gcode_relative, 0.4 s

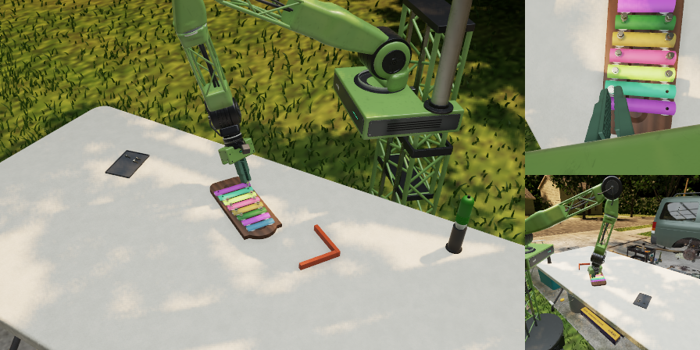R 534 143 42, -23 37 -90, 82 57 3, 8. Base. Camera 732 1566 1123, -14 -80 -59, -99 17 1

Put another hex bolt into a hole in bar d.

G91 G1 X0.1 Y0.3 Z-2.1 A0.0 B0.0 C0.0 S0.0
